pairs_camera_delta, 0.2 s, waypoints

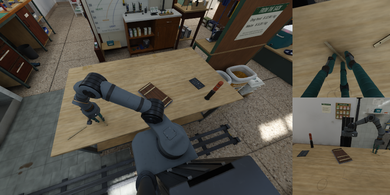R -383 182 819, 0 56 83, -65 63 -43, 34. Base. Camera 802, 0 -56 -83

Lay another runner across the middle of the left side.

position x=-4 y=+3 z=-3
